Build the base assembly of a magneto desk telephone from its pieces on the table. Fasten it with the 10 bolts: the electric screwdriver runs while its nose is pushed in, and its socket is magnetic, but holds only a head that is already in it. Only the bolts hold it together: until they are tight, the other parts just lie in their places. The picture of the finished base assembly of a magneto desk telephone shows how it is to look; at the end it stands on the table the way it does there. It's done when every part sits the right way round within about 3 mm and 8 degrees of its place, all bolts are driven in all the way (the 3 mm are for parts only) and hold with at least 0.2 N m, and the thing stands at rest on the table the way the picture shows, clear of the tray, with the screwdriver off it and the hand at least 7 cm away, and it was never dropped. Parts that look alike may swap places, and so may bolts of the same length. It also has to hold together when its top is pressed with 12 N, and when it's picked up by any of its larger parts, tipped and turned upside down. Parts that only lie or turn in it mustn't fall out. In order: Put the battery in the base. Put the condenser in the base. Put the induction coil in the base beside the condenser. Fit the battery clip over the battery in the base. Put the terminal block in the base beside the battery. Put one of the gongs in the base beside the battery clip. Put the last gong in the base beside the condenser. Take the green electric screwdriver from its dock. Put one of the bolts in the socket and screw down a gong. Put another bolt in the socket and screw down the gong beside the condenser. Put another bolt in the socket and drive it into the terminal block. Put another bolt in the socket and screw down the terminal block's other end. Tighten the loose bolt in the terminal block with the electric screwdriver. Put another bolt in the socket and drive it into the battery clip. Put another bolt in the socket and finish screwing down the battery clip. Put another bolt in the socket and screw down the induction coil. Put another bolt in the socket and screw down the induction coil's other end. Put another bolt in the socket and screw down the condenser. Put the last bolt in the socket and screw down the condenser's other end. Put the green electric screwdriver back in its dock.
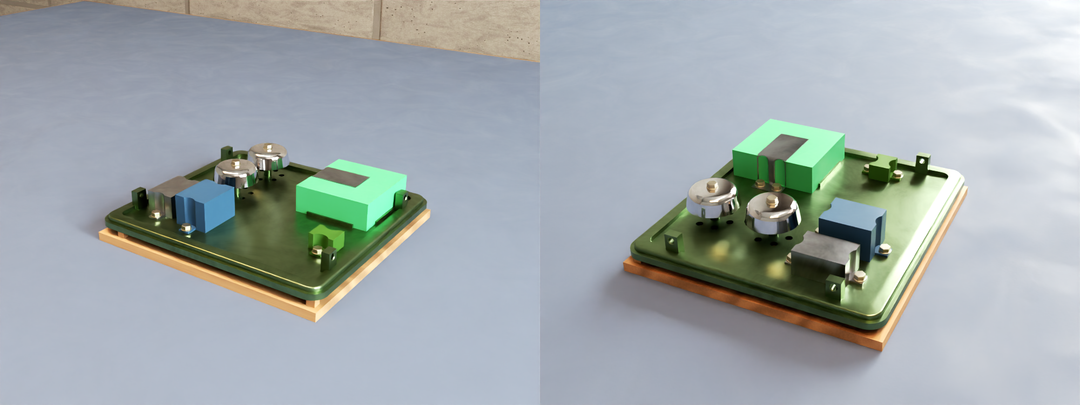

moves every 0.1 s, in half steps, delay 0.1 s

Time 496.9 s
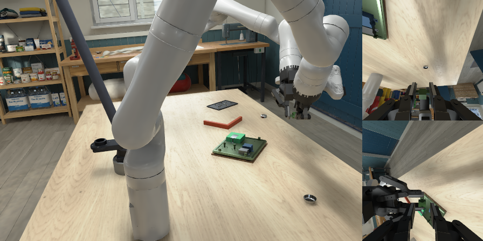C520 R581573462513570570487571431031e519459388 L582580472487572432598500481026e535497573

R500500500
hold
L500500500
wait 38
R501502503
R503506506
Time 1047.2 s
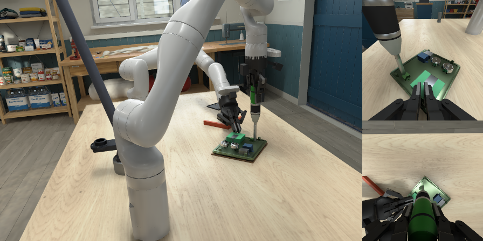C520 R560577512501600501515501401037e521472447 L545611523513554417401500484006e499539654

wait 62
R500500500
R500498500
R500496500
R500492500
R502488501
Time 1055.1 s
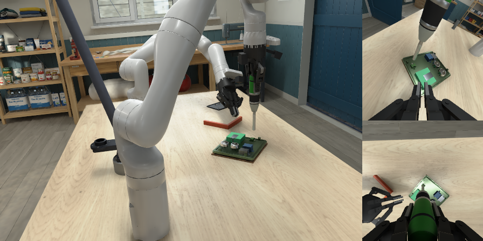C520 R557564513503599510515510402037e515464439 L546596539513566426422460451006e488508650

R441442525531500494500 L501492578507454554500
R428450536533500493500 L503496579508452552500
R426458540533500493500 L503498579507452549500
R435472536530500496500 L502500581508450548500
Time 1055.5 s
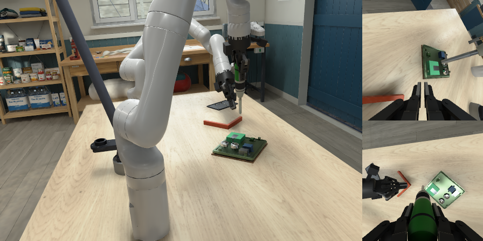C520 R545554519507595530517529406037e506457429 L546595553511573433458442430006e483496645

R448480529525500495500 L504500582509448546500
R465490520517500498500 L505500580510446544500
R477494513513500498500 L505504580510446544500
L505504580511444542500
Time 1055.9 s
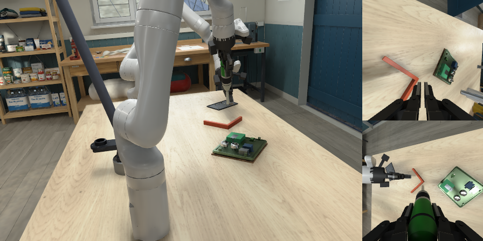C520 R535551525510588546518544412037e496452421 L547595573510582443515442420006e479481634

R497496501 L505504580512442541500
L503504579511442538500
L499506579512442536500
L500508577512440533500e513480468
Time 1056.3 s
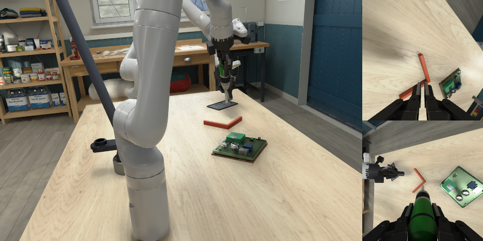C520 R534551525510588546518544412037e496452421 L547596588508587452557457430006e481475627

L503508574512440532500
L503510574512442529500
L507506572513444527500
L504510573514442525500
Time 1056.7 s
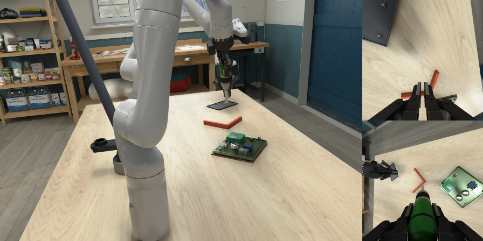C520 R534551525510588546518544412037e496452421 L548598606506593464592481466006e485472620

R500498500502500501500 L503512570513442523500
L501514571514440521500
L501514571512440520500e524504485
L502516569513440518500
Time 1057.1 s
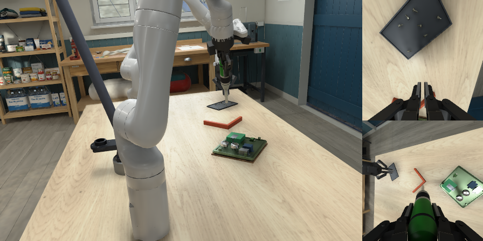C520 R534551525510588547517545412037e496452421 L548600619505596474600496502006e489472616

L501520571514438517500e546506466
L504520568515436515500e562508447
L504520573516434513500e569516444
L503526570517434511500e567524452
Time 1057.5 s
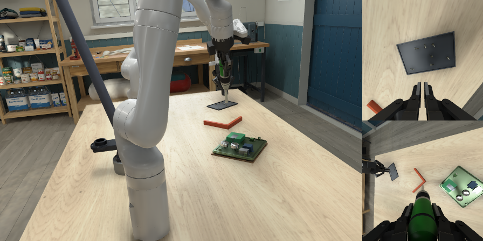C520 R534551525510588547518545412037e496452421 L549604634503599485588504548006e498473610

R500498500 L503530563515436510500
L502534556514442508500
L500534543513452505500
L500532530510464503500
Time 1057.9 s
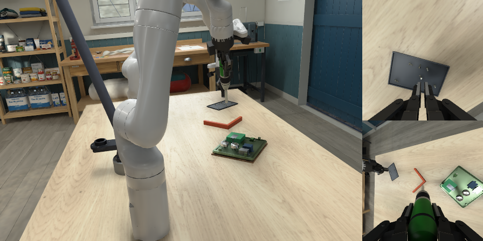C520 R534551525510588547518545412037e496452421 L549611648501600497554502584006e512480603

L499524515505478503500
L500516509504488502500
hold
L500502500
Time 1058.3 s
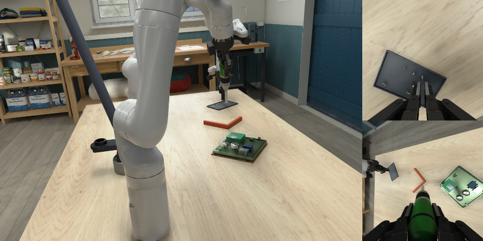C520 R534551525510588547518545412037e496452421 L549614650500600500544500590006e515483603

hold
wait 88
L500502500
L500506500
L498514499500502500500
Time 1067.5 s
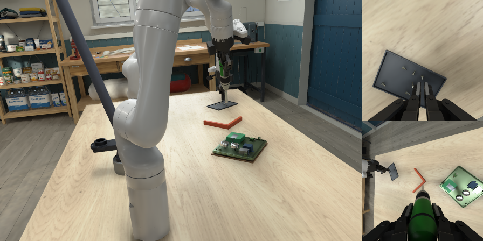C520 R534551525510588547518545412037e496452421 L549615650500600500545500589006e515483602

L498520499
L498520499501502498500
L497516501
L496510503
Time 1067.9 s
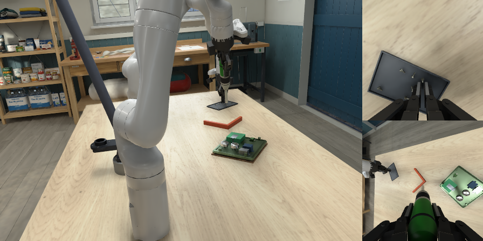C520 R534551525510588547518545412037e496452421 L549619650501600500546500589006e516485604

hold
L497502501
hold
L497504501
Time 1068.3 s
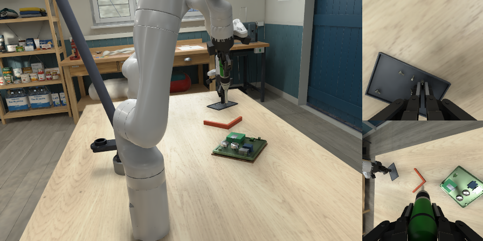C520 R534551525510588547518545412037e496452421 L549619650501600500546499589006e516485604

hold
L500504500499500502495
hold
hold
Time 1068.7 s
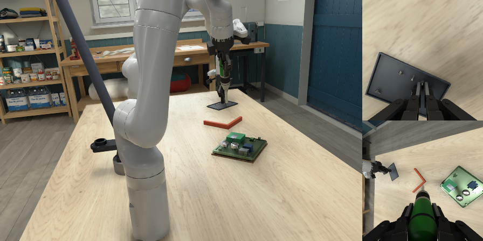C520 R534551525510588547518545412037e496452421 L549619651500600500546500589006e516485604

hold
L498502499
hold
hold
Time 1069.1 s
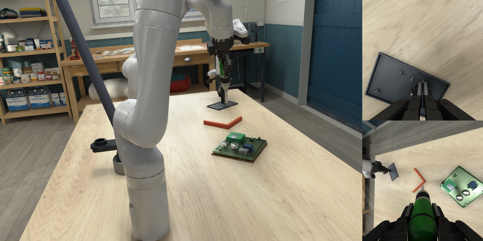C520 R534551525510588547518545412037e496452421 L549619651500600500546500589002e516485604

hold
hold
hold
hold
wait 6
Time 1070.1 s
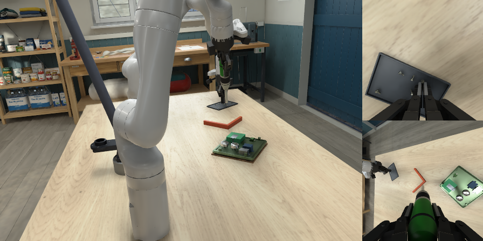C520 R534551525510588547518545412037e496452421 L549619651500600500546500589002e516485604

hold
hold
hold
hold
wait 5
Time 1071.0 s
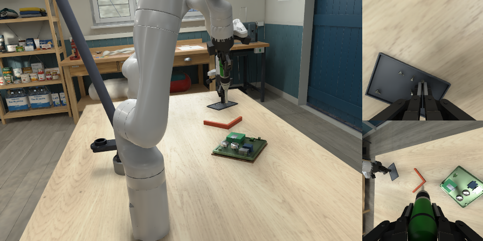C520 R534551525510588547518545412037e496452421 L549619651500600500546500589002e516485604

hold
hold
hold
hold
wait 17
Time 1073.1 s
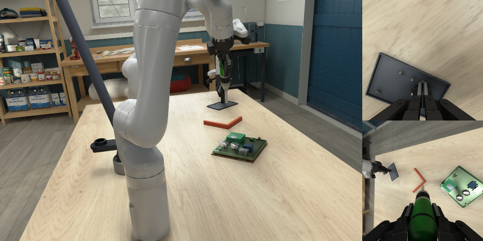C520 R534551525510588547518545412037e496452421 L549619651500600500546500589002e516485604

hold
hold
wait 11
L500498500
L500490500500506500500
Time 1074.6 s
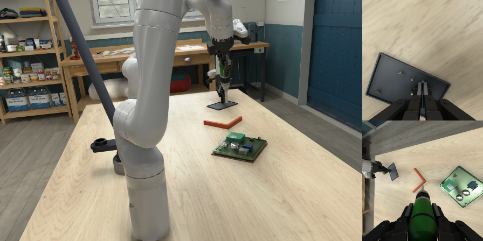C520 R534551525510588547518545412037e496452421 L548619651500600500546500589002e516485604

L501478498498514499500
L501466489496526500500
L500462479493540501500
L499462468489554499500e464474512
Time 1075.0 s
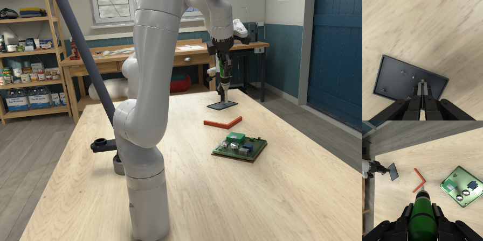C520 R534551525510588547518545412037e496452421 L548616650500600498555502583002e514483604

L498466461488562498500
L496472452488566498500
R502498501 L498478449487566495500
L496482448487564495500
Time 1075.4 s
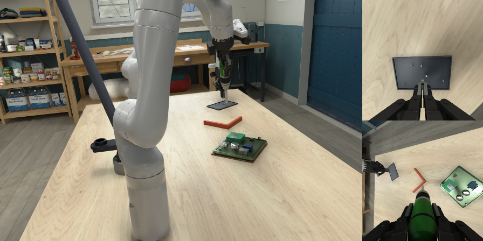C520 R534551525510588547518545412037e496452421 L548608641499600491585506552002e507478606

L496488448486564492500
L497488446486564492500e473492520
L495490450487564491500
L496490448486562488500
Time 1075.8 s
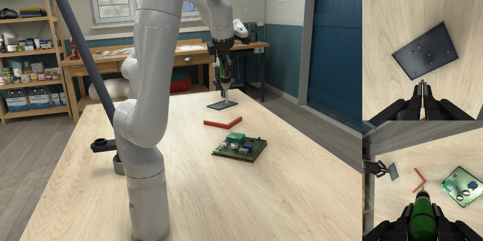C520 R535551525510588547518545412037e497452421 L547605629496598481600504500002e500475610

L496492448484562487500
L496492448484562487500
L495492445485562485500
L495494443483562484500
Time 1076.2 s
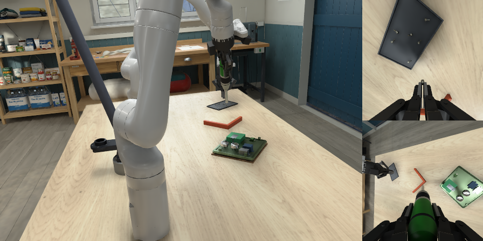C520 R535551525510588547518545412037e497452421 L547603619495596474591494460002e498474613

L495492445483562482500
L495494445483560482500
L496494444484560480500
L496492444483562477500
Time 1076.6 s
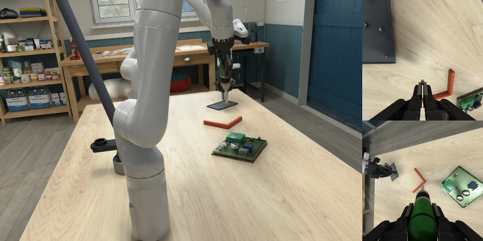C520 R535551525510588547518545412037e497452421 L545602607493594465563477425002e495475616

L495492441484562475500
L495492443482562474500
L497492442480560473500
L494494444481560472500
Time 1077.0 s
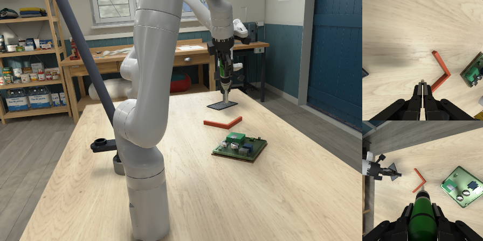C520 R535551525510588547518545412037e497452421 L545600594492590457512458410002e492477622

L493494442482560470500
L495492443481560467500e489524537
L495492441480560466500
L496492439480560466500
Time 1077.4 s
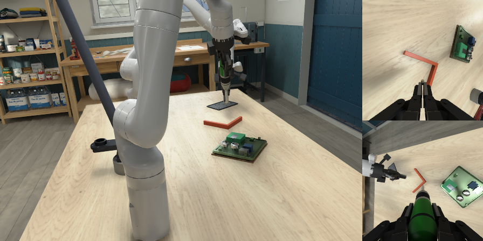C520 R535551525510588547518545412037e497452421 L543599581490586449462450422002e489482629

L496492439480558465500
L495492438480558462500
L495490443478556461500
L493488442478556461500
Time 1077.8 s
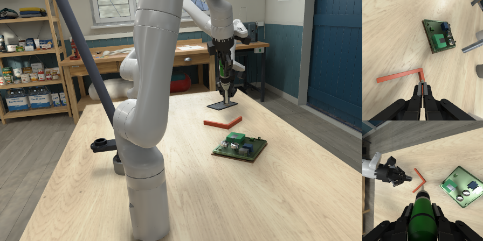C520 R535551525510588547518545412037e496452421 L542597570489581443426455451002e489487634

L492488443479554459500
L495486443478552456500
L494484447479550459500
L493484453482542465500
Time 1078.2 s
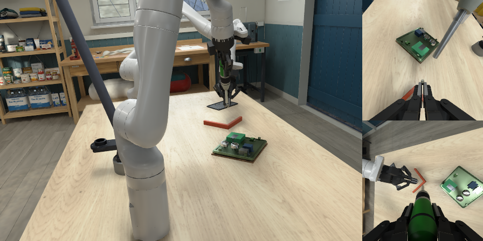C520 R535551525510588547518545412037e496452421 L541594557488575435403477492002e490496642

L495486463486532472500
L495488475490520481500
L497492485494512490500
L498494495
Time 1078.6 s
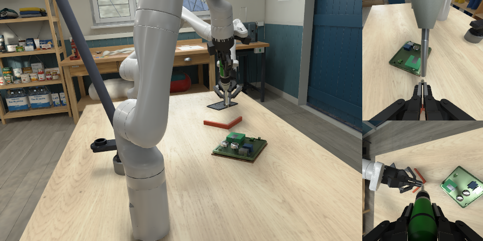C520 R535551525510588547518545412037e497452421 L540591549487570430402500519002e491504646

hold
hold
L500500500
hold
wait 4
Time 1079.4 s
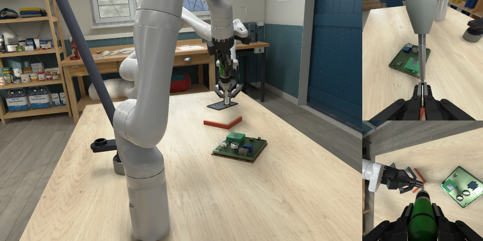C520 R535551525510588547518545412037e497452421 L539591549486570430402500520002e491504646

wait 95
L500498500
hold
L501496498
L501496498
L501496498
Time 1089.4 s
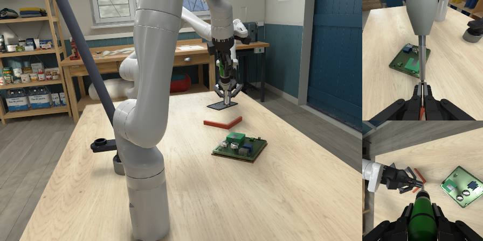C520 R535551525510588547518545412037e497452421 L539590548486570430402500520002e491504646

L499496497
L499496497
L498496499
hold
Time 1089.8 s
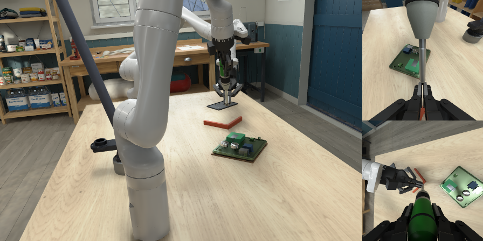C520 R535551525510588547518545412037e497452421 L539589548486570430402500520002e491503646

L500498500
hold
R498498499
hold
hold
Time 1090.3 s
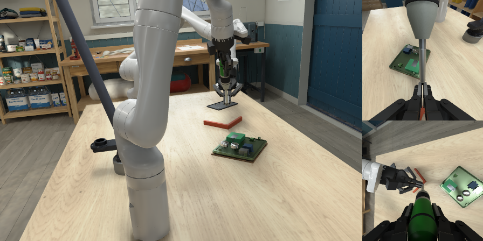C520 R535551525510588547517545412037e496452421 L539589548486570430402500520002e491503645

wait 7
R500498500
hold
hold
R500498500500498500500
hold
hold
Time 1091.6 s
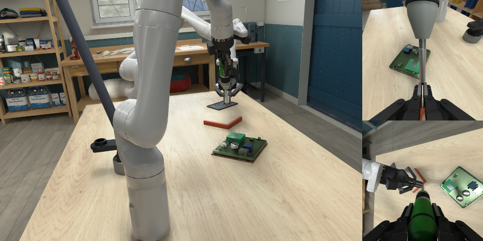C520 R535551525510588547518545413037e496452421 L539589548486570430402500520002e491503646

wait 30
L501498498
L501496498
L499494497
L500492496
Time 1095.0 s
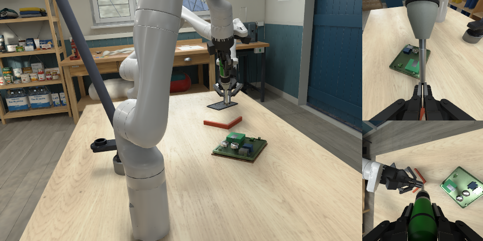C520 R535551525510588547518545412037e496452421 L539589548486570430402500520002e491503645

L498492495
L498492495
L498492495
Le502508505
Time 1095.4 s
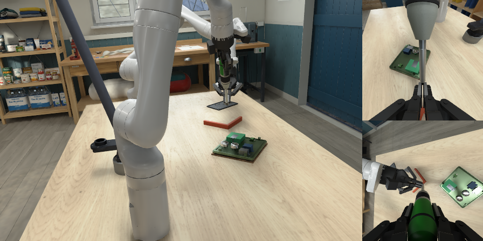C520 R534550525510588547518545412037e496452420 L539588548486571431402500520002e491502645

hold
L500496496
L500498496
L499500497
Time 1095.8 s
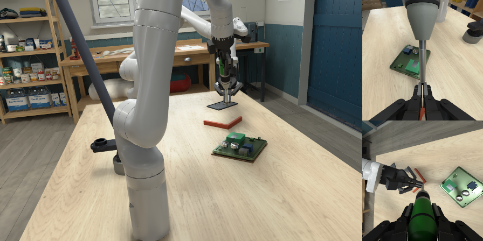C520 R535550525510588547518545412037e496451420 L539588547486571431402500520002e491502645

L498500499
L500500500
hold
L501500498
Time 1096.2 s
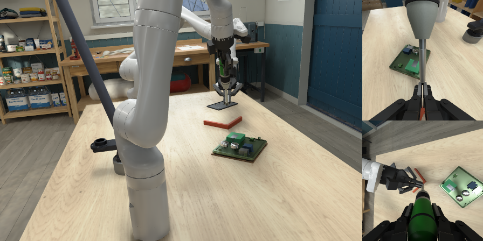C520 R535551525510588547518545412037e496452420 L539589548486570430402500520002e491503646

hold
L499498497
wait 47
L499496497
L499494497
L500492496
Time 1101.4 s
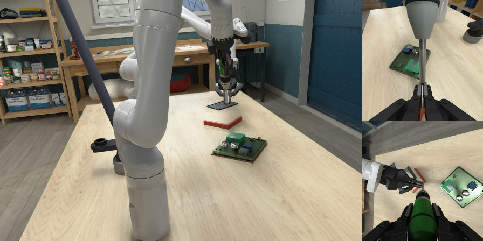C520 R535551525510588547518545412037e496452420 L539589548486570430402500520002e491503646

L500492496
L498492495
hold
hold
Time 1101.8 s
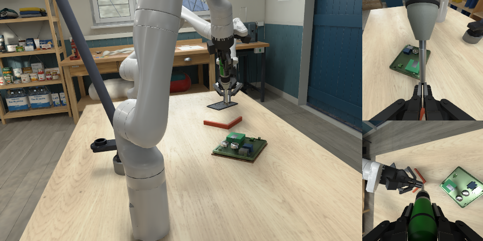C520 R535550525510588547518545412037e496452420 L539588547486571431402500520002e491502645

hold
hold
L499498497
L499500497
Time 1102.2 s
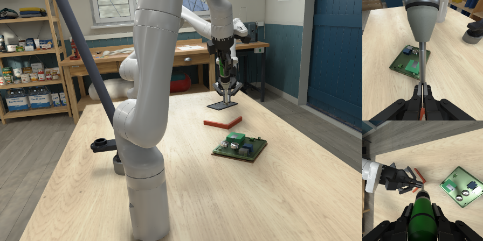C520 R534551525510588547518545412037e496452420 L539588547486571430402500520002e491502645

L500502500
L500504500
hold
L500502500
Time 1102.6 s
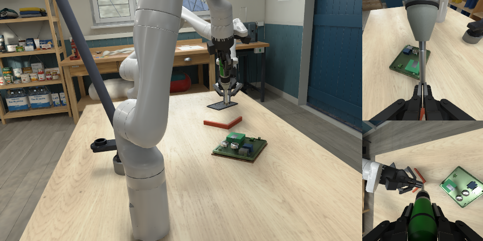C520 R534551525510588547518544412037e496452421 L539589547486570430402500520002e491503646

hold
hold
hold
hold
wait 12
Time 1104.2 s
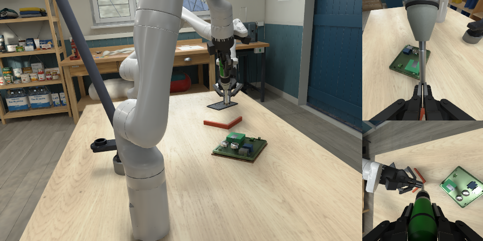C520 R535551525510588546518544412037e497452421 L539589547486570430402500520002e491503646

hold
hold
hold
hold
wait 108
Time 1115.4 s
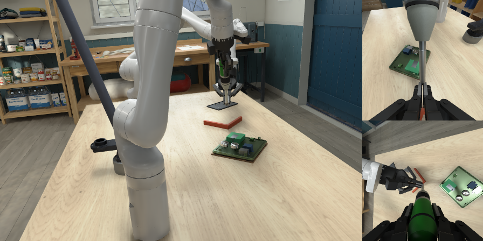C520 R535551525510588546518544412037e496452421 L539589547486570430402500520002e491503646

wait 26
L500502500500500500514
L500502500500500500508
hold
hold
